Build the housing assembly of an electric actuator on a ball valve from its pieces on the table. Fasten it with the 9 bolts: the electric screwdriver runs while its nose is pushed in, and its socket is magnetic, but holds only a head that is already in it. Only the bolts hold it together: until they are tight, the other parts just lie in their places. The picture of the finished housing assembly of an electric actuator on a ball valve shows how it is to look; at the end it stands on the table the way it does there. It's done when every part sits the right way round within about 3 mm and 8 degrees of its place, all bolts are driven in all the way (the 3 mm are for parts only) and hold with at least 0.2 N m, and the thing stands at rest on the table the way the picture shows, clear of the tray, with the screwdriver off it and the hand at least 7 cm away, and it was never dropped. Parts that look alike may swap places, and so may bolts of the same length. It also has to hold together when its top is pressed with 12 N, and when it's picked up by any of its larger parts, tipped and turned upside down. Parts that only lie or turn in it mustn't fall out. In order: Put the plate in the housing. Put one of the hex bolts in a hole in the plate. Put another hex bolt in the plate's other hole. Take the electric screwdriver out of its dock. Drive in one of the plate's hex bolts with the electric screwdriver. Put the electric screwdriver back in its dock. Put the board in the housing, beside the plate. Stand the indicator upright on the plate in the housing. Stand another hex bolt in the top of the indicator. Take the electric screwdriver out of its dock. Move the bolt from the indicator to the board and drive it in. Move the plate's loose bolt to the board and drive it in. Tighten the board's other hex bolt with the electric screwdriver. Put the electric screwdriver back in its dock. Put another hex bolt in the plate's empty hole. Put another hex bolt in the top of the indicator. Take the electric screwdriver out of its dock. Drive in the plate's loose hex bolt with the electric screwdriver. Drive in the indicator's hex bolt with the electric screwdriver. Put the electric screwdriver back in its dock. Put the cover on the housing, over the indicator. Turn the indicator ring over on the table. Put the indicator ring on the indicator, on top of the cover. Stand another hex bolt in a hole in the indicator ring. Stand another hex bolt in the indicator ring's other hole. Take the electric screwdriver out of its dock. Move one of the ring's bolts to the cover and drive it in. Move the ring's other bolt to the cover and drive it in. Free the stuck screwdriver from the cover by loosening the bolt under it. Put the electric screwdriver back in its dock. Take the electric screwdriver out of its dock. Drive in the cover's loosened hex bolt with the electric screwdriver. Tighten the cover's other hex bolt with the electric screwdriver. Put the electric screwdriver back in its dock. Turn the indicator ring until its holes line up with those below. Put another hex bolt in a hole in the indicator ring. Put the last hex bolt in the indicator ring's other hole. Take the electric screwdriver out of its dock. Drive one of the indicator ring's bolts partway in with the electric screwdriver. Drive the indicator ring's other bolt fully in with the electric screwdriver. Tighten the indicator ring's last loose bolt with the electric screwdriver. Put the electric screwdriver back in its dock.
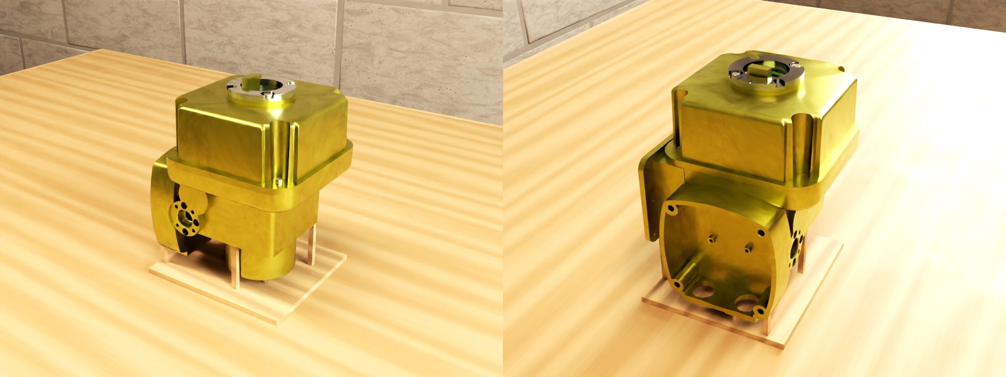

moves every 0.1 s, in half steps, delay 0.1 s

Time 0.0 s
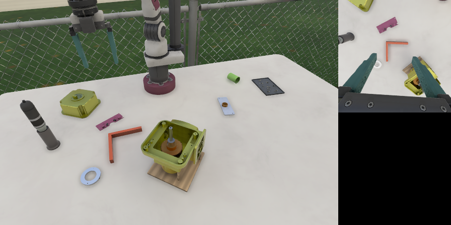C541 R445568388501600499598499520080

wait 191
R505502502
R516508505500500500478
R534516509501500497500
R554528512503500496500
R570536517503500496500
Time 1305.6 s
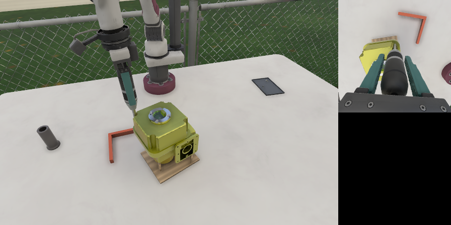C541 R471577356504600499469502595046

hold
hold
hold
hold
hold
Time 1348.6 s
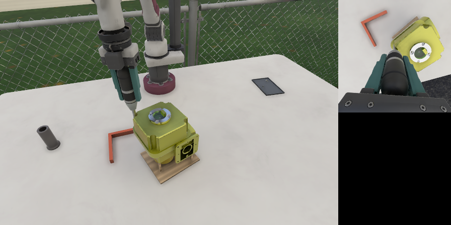C541 R471578355503600498598497479035

hold
hold
hold
R500494504
R500492504
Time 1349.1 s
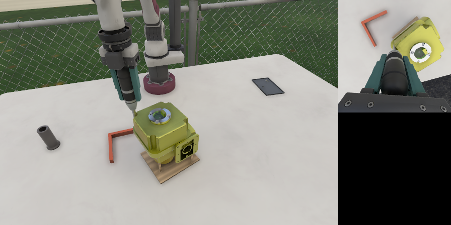C541 R471578355503600498598497479035

R499490503
hold
R501488502
hold
hold
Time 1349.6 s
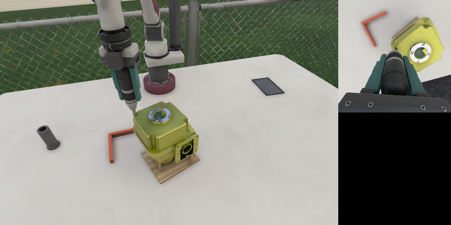C541 R471577355503600498598497479035

hold
hold
hold
hold
hold
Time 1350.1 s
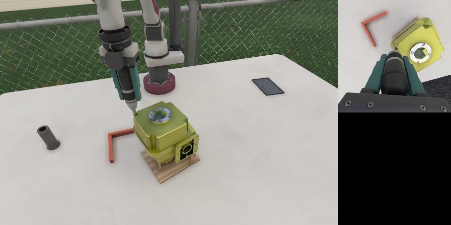C541 R471577355503600499598497479035

R498490501
hold
hold
hold
hold
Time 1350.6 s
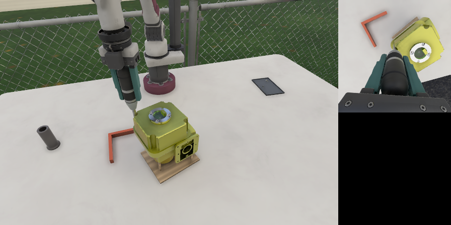C541 R471577355503600499598497479035

hold
hold
hold
hold
hold
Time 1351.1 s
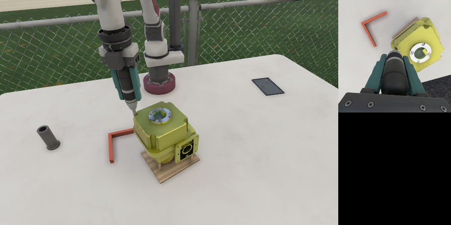C541 R471577355503600499598497479035

hold
hold
hold
hold
hold
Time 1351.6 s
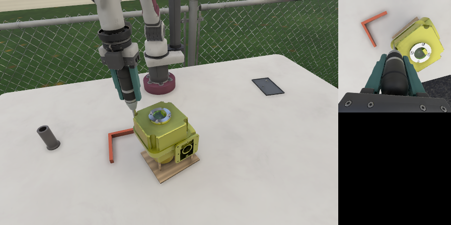C541 R471577355503600499598497479035

hold
hold
hold
hold
hold
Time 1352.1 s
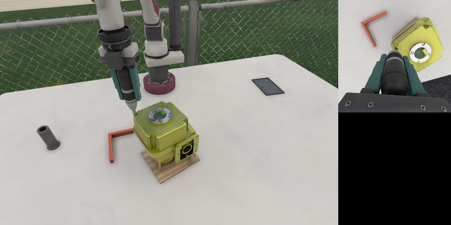C541 R471577355503600499598497479035

hold
hold
hold
hold
hold
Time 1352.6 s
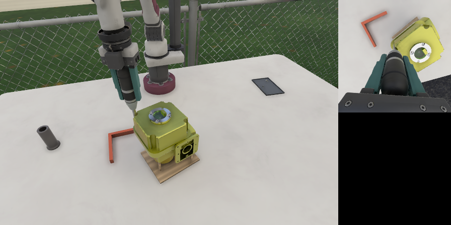C541 R471577355503600499598497479035

hold
hold
hold
hold
hold
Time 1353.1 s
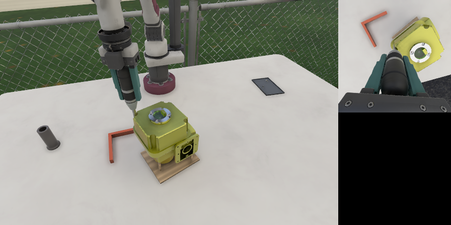C541 R471577355503600499598497479035

hold
hold
hold
hold
hold
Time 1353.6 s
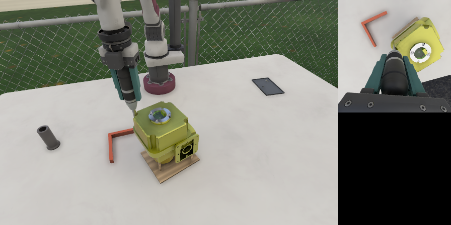C541 R471577355503600499598497479035

hold
hold
hold
hold
hold
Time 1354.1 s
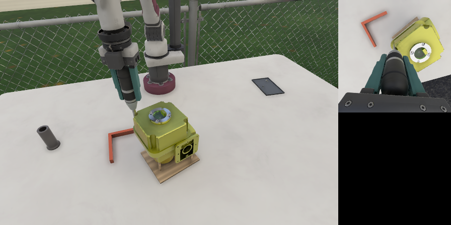C541 R471577355503600499598497479035

hold
hold
R499492503
R499494503
R499496503
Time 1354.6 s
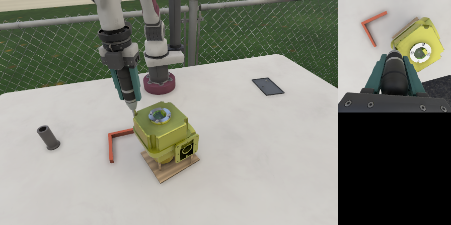C541 R471578355503600498598497479035

R500496500
R500498500
R500500500
hold
hold
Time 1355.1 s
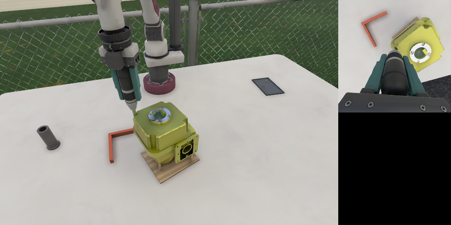C541 R471578355503600498598497479035

hold
hold
hold
hold
hold
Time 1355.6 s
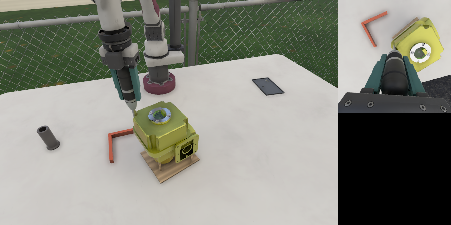C541 R471578355503600498598497479035

hold
hold
hold
hold
hold
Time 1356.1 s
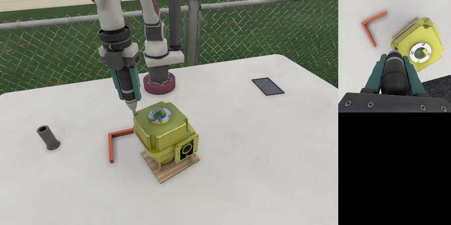C541 R471578355503600498598497479035

hold
hold
hold
hold
hold
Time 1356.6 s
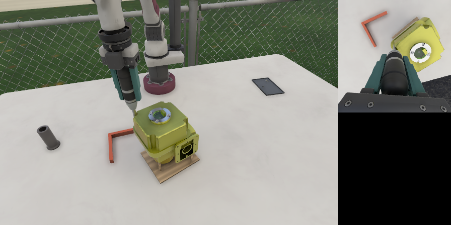C541 R471578355503600498598497479035

hold
hold
hold
hold
hold
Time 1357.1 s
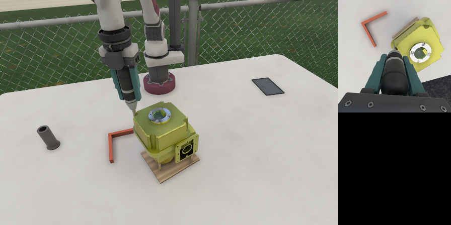C541 R471578355503600498598497479035

hold
hold
hold
hold
hold
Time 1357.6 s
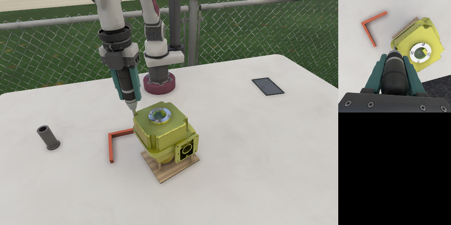C541 R471578355503600498598497479035

hold
hold
hold
hold
hold
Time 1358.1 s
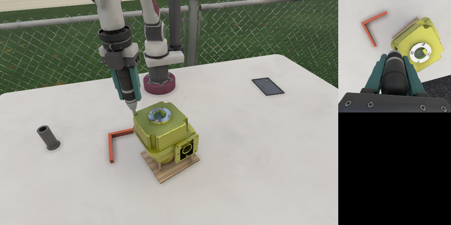C541 R471578355503600498598497479035

hold
hold
hold
hold
hold
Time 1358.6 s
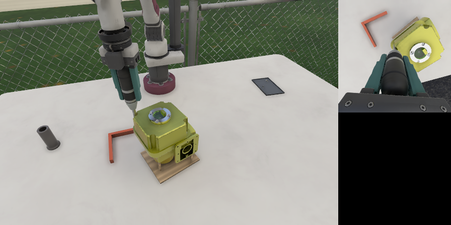C541 R471578355503600498598497479035

hold
hold
hold
hold
hold
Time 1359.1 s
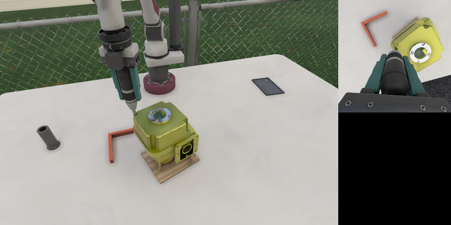C541 R471578355503600498598497479035

hold
hold
hold
hold
hold
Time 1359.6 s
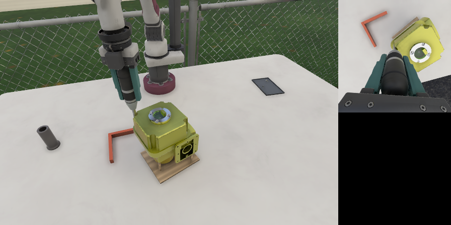C541 R471578355503600498598497479035

hold
hold
hold
hold
hold
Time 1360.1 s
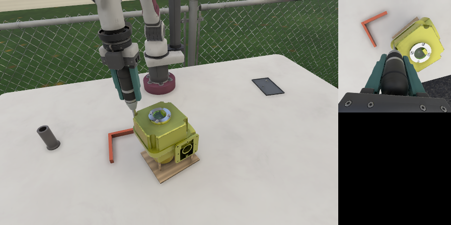C541 R471578355503600498598497479035

hold
hold
hold
R498502501501500502521
hold
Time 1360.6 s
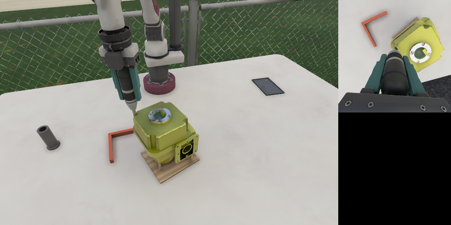C541 R471578355503600498598497479035

hold
hold
hold
hold
hold
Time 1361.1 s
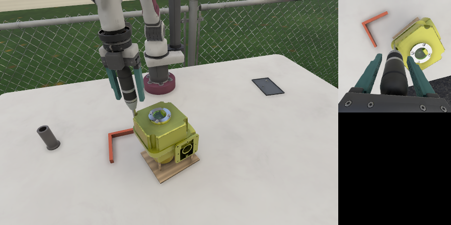C541 R471578355502600499598498479056

hold
hold
hold
hold
hold
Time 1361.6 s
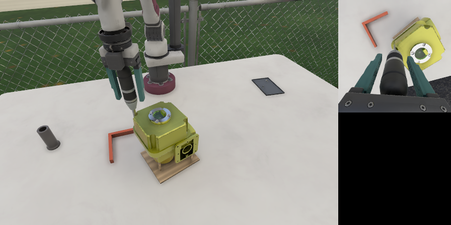C541 R471578355502600499598498479056

hold
hold
R500498500
R501494502
R501492502
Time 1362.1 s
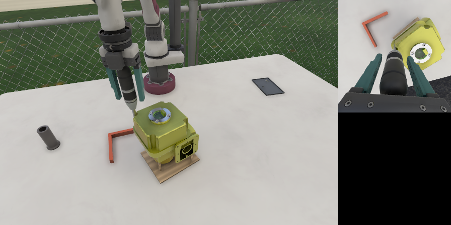C541 R471577356502600499598498479056

R501492506
R502492512
R504494516
R506498519
R506498524
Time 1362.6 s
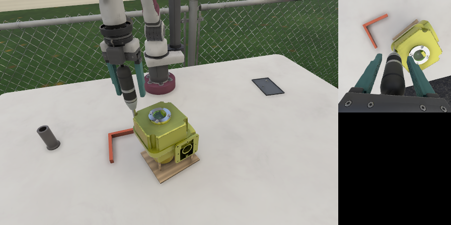C541 R472576359502600499598498479056

R505500527
R505500527
R505500527
R505500527
R505500527
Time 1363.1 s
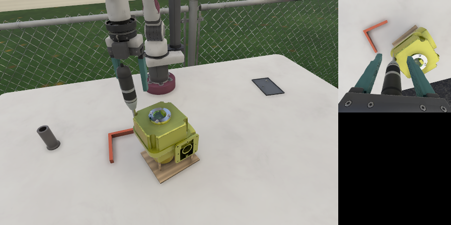C541 R473576366502600498598498479056

R504500525
R505500522
R504500516
R503500510
R501500506
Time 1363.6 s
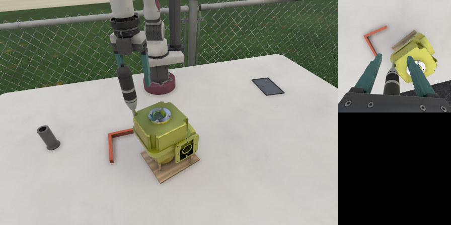C541 R474576371502600499598498479056

hold
hold
hold
hold
hold
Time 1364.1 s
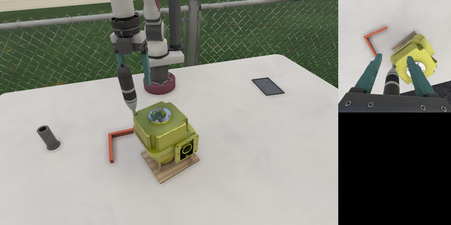C541 R474576371502600499598498479056

hold
hold
hold
hold
hold
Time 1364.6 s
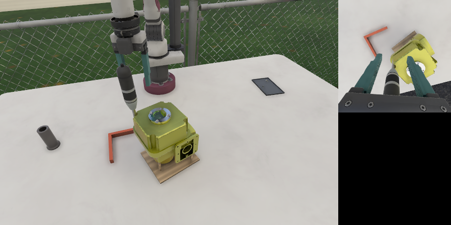C541 R474576371502600499598498479056

hold
hold
hold
hold
hold
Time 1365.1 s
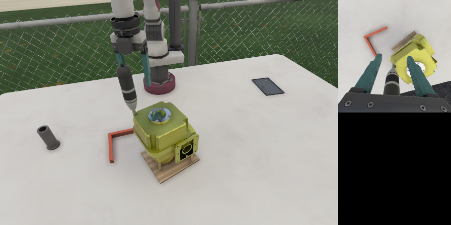C541 R474576371502600499598498479056

hold
hold
hold
hold
hold
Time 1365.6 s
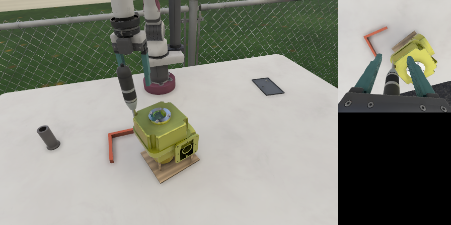C541 R474576371502600499598498479056

hold
hold
hold
hold
hold
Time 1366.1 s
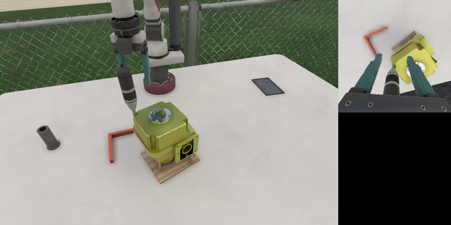C541 R474576371502600499598498479056

hold
hold
hold
hold
hold
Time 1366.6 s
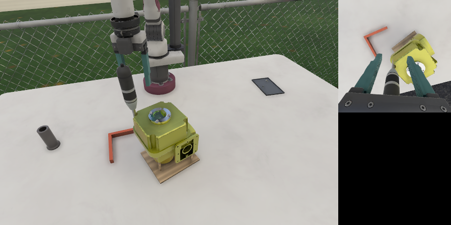C541 R474576371502600499598498479056

hold
hold
hold
hold
hold
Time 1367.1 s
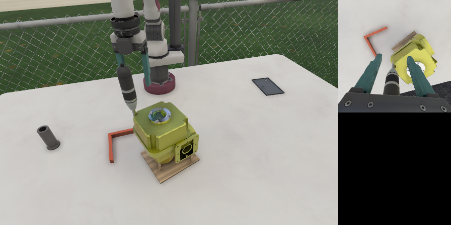C541 R474576371502600499598498479056

hold
hold
hold
hold
hold
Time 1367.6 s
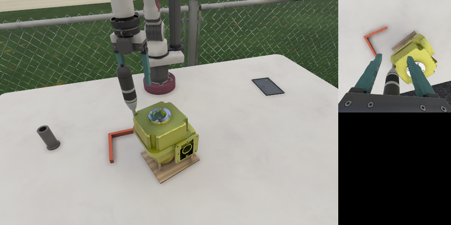C541 R474576371502600499598498479056

hold
hold
hold
hold
hold
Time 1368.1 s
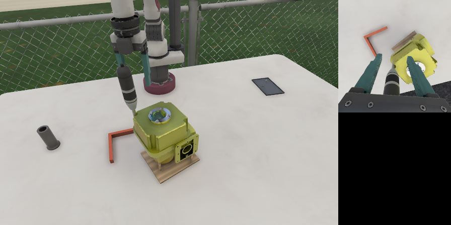C541 R474576371502600499598498479056

hold
hold
hold
hold
R500500500500500500460
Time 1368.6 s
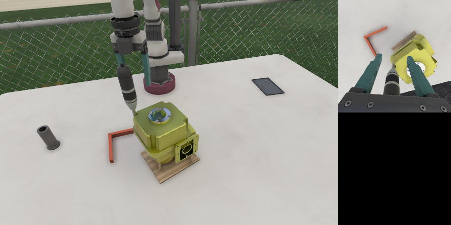C541 R474576371502600499598498479056

R494500506502504495460
R488504516502510487460
R477512528506522477468
R469518539506532465500
R467528540507542455500
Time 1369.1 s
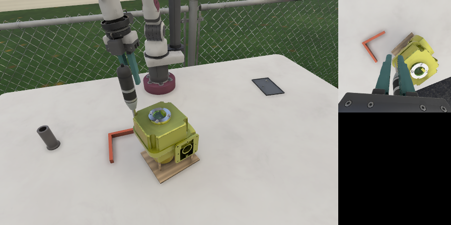C541 R470578376518598500592483465010

R469536535509550450500
R470550516513554452500
R476560497517556456500
R474566473515554465500
R468566454508550473500
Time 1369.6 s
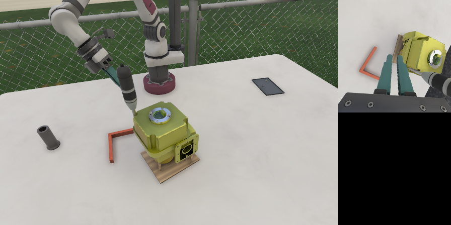C541 R462591378555583492552458426010

R464560433496536484500
R460556417482520496500
R467556409468504508500
R480560408460490519500
R496570413461482525500
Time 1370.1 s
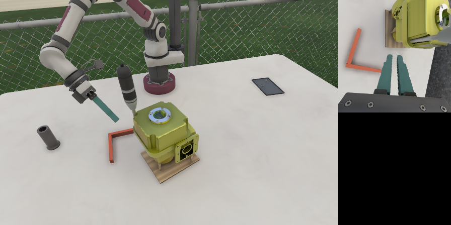C541 R454607358557577472541444428010

R512578421462476527500
R523580433467474527500
R530574443473476526500
R530558454482482521500
R529538466488488516500
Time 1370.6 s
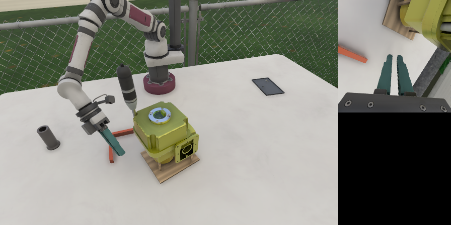C541 R459626341548580463564440453010

R525520475
R522508481496498505500
R520502482
R517502486
R513502491
